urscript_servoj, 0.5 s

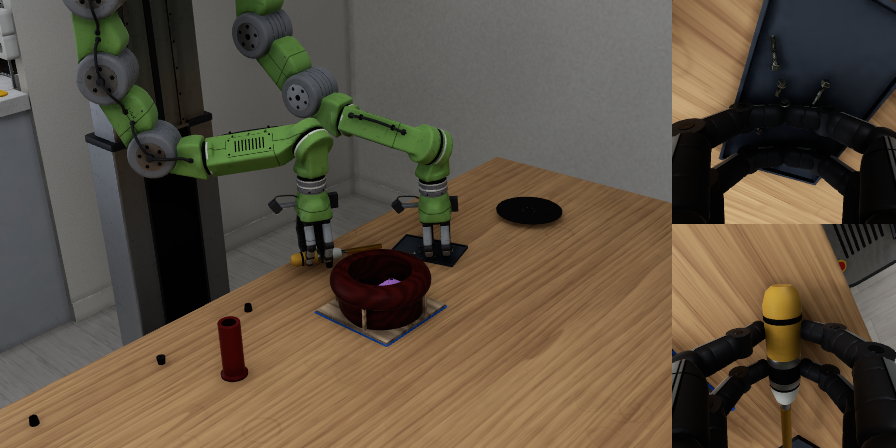R joints -43 -2 14 85 41 -120 -65, 351 58 39, 0 -1 -100, -86 51 0, 22, tips 19 -19 145, 18 19 145, -18 19 145, -18 -19 145. L joints 10 -2 36 50 26 -94 -34, 506 279 0, 6 5 -100, -61 80 0, 0, tips 18 7 129, 18 -7 129, -18 -5 129, -18 6 129. Torso joints 787. Base. Camera 1526 -1045 883, -64 64 -43, 72 69 -4
servoj([-0.7556, -0.0329, 0.2451, 1.4848, 0.7161, -2.0968, -1.1377]) # right
rq_move(210) # right
set_thumb([0.019, -0.019, 0.145]) # right
set_index([0.018, 0.019, 0.145]) # right
set_middle([-0.018, 0.019, 0.145]) # right
set_ring([-0.018, -0.019, 0.145]) # right
servoj([0.1685, -0.0429, 0.6261, 0.8661, 0.4601, -1.6490, -0.5890]) # left
rq_move(255) # left
set_thumb([0.018, 0.007, 0.129]) # left
set_index([0.018, -0.007, 0.129]) # left
set_middle([-0.018, -0.005, 0.129]) # left
set_ring([-0.018, 0.006, 0.129]) # left
set_torso([0.787])
set_base([0.000, 0.000, 0.0000])

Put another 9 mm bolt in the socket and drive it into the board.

servoj([-0.7631, 0.0171, 0.2354, 1.4357, 0.7070, -2.0807, -1.1394]) # right
rq_move(241) # right
set_thumb([0.019, 0.008, 0.132]) # right
set_index([0.017, -0.020, 0.121]) # right
set_middle([-0.019, -0.021, 0.120]) # right
set_ring([-0.019, 0.022, 0.120]) # right
servoj([0.1680, -0.0738, 0.6716, 0.8940, 0.4820, -1.7046, -0.5618]) # left
rq_move(254) # left
set_thumb([0.018, 0.000, 0.125]) # left
set_index([0.018, 0.005, 0.122]) # left
set_middle([-0.018, 0.005, 0.123]) # left
set_ring([-0.018, -0.004, 0.123]) # left
set_base([0.000, 0.000, -0.0001])
